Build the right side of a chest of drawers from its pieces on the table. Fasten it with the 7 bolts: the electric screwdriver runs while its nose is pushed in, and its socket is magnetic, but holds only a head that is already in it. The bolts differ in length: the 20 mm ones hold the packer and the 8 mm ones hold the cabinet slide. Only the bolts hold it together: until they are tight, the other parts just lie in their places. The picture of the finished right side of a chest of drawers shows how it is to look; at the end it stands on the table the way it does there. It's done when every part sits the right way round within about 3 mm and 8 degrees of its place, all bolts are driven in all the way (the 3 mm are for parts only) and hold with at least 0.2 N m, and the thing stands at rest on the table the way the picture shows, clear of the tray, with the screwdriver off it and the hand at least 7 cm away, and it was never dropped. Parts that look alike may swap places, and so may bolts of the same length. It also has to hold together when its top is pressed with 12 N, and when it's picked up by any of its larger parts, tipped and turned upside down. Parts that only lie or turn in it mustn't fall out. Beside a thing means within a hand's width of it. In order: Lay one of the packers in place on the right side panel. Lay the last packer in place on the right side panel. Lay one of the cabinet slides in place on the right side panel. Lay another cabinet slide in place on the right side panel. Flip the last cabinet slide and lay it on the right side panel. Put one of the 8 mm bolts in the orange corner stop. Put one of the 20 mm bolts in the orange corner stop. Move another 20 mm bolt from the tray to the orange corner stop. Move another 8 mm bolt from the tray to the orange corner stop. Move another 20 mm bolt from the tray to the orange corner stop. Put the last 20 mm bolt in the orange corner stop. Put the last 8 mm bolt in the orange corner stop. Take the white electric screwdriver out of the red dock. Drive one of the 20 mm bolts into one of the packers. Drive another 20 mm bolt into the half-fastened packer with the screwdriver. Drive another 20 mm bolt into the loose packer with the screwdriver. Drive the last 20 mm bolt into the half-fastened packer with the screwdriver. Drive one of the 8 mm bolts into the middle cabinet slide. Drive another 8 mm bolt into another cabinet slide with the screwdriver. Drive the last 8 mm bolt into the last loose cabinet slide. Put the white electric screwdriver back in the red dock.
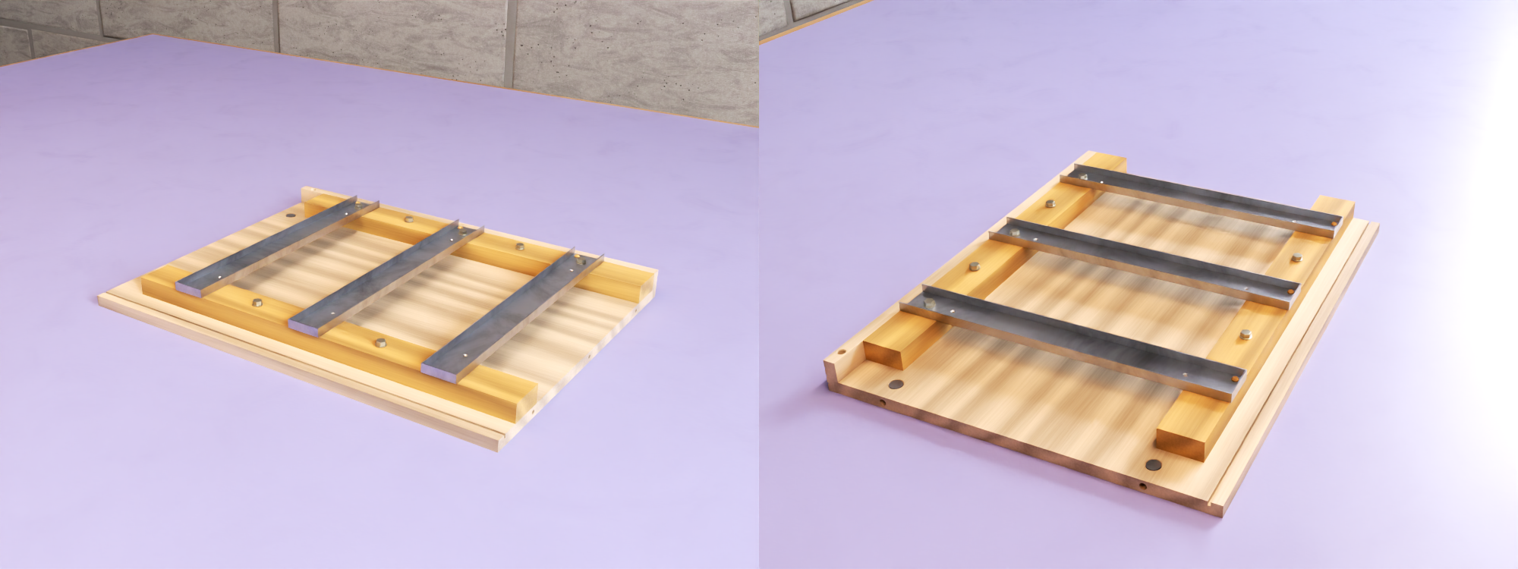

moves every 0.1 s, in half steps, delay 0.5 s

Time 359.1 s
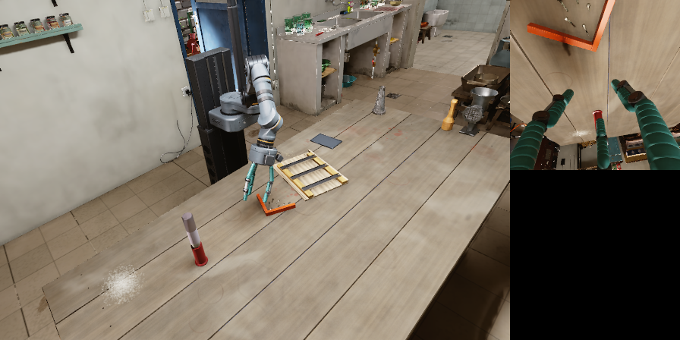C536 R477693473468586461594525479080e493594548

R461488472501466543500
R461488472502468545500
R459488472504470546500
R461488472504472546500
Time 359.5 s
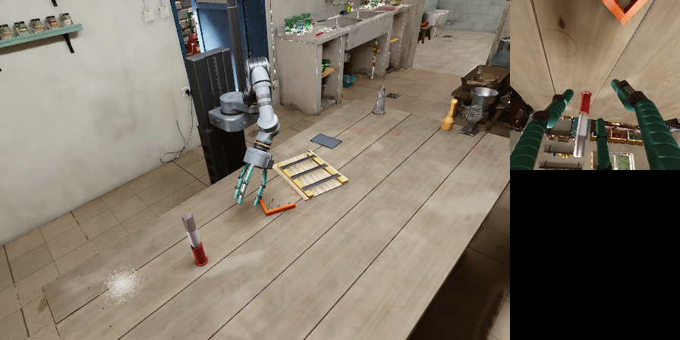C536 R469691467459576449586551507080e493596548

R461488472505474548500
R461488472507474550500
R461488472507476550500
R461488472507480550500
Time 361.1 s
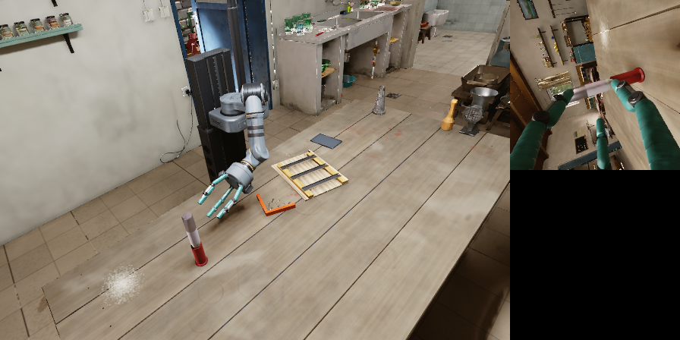C536 R441683447439525425475584549080e487616538

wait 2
R498502498
R492504492
R483508477
R472512465
R464516459
R464516457
R468510460
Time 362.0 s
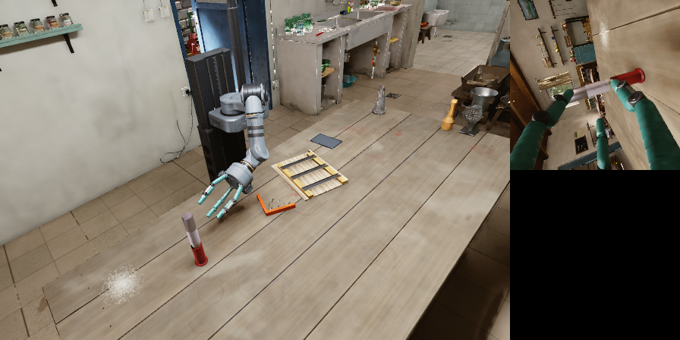C536 R441683447439525425475584549080e486617537

R471502463
R474500467
R475500469
R479500472
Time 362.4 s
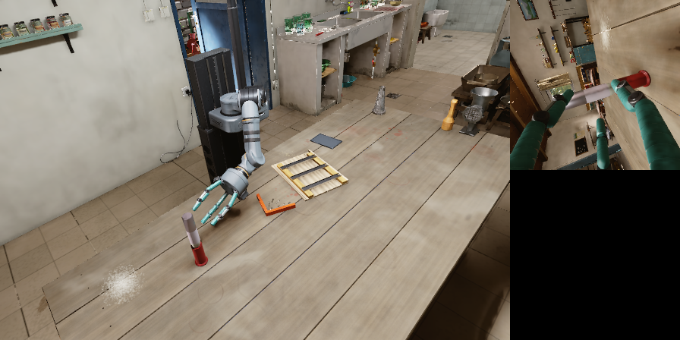C536 R435685441439525425475584549080e482621533

R483498477
R491500486
R495500495500498500486
R500500498
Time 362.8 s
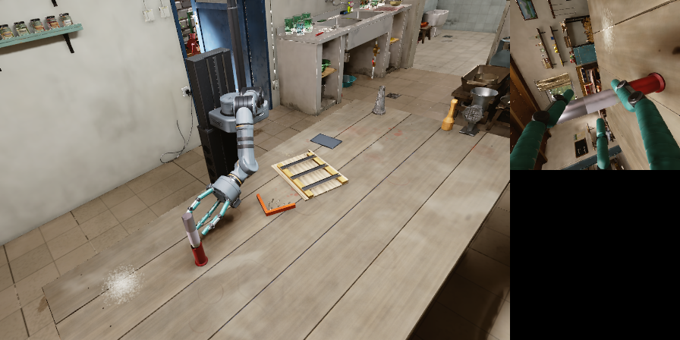C536 R428687432439525425475584549080e476627528

R500500498500500500476
R503500497
hold
hold
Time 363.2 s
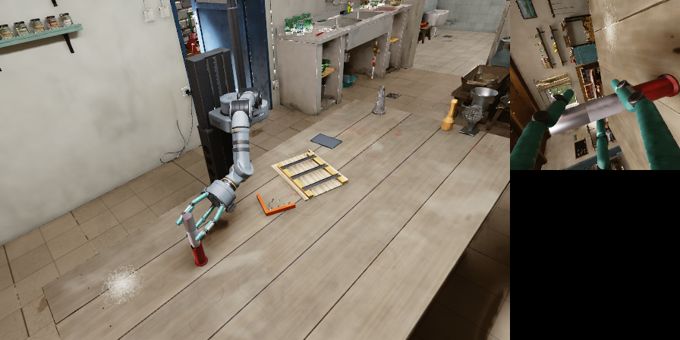C536 R425687427439526425475584549080e474628526

R500498500500500500460
R500500500500500500460
R498500500500500500460
R498500500500500500460
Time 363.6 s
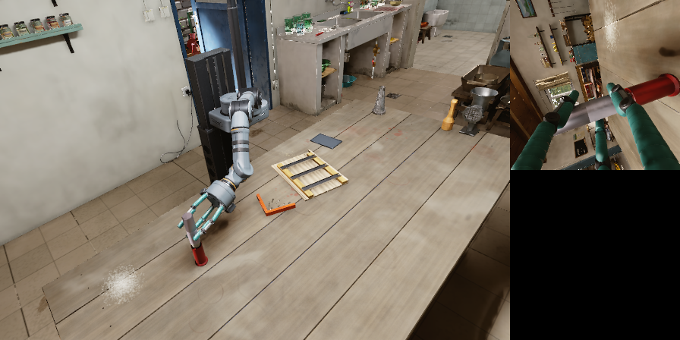C536 R425687427439526425475584549056e474629526

R498500500500500500460
hold
hold
hold
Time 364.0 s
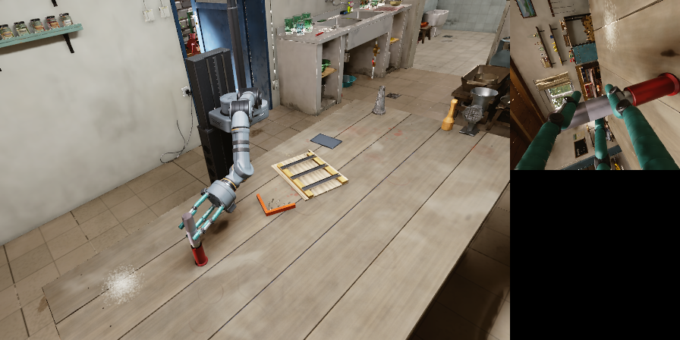C536 R425687427439526425475584549052e474628526

hold
hold
hold
hold
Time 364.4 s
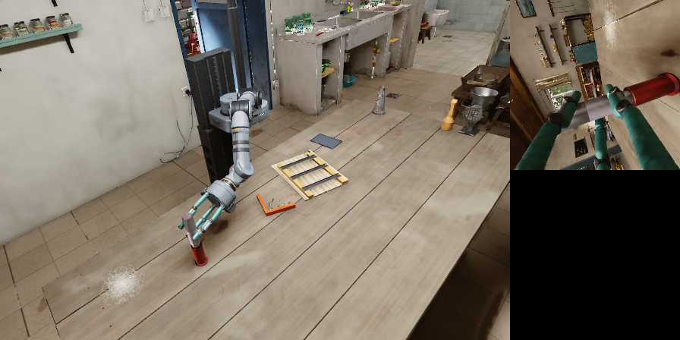C536 R425687427439526425475584549052e474628526

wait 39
R498498500
R498494500
R498484500
R500468500
R500448502
R504434501498500500500
R502428500
R502426498
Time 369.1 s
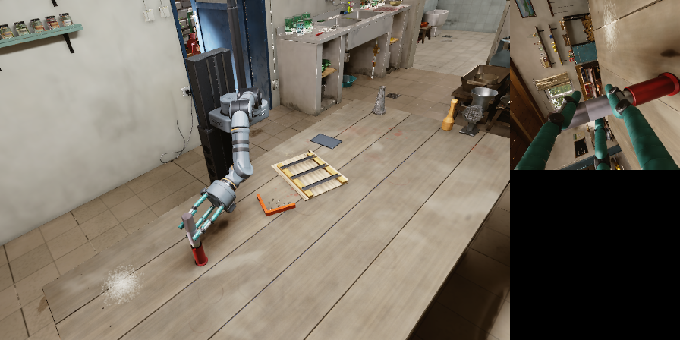C536 R425686427439526425475584549052e474627526

R502430500
R502436500
R500450500
R500464500
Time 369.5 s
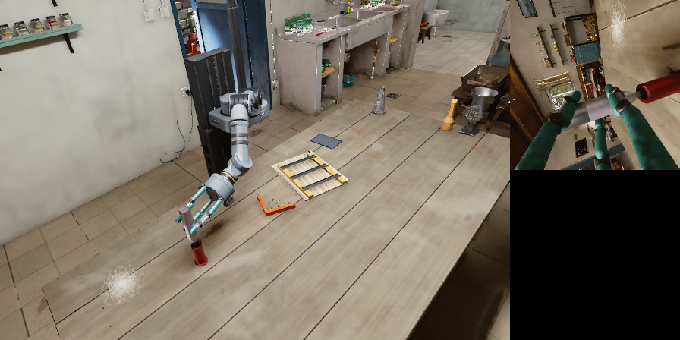C536 R425675427439526425475584549052e474619529

R502480500
R502490500
hold
hold
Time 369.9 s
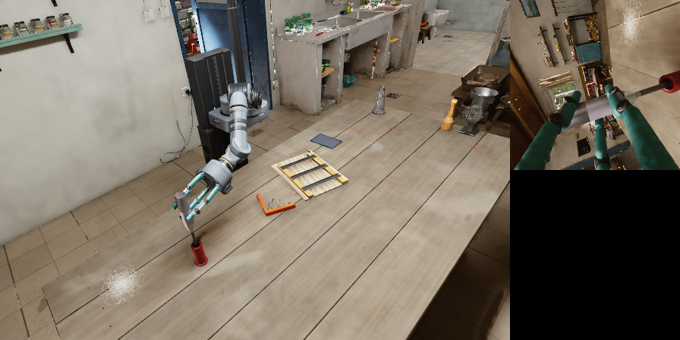C536 R425661427439526425475584549052e474611532

hold
hold
hold
hold
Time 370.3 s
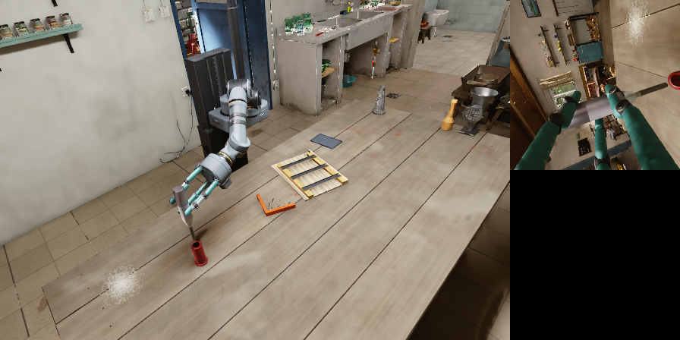C536 R425658427439525425475584549052e474609533

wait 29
R498498502500500498500
R497500505499502496500
R493502514497504488500
R491506523497508478500
R484514536496512464500
R480522548494518454500
R480530558495522450500
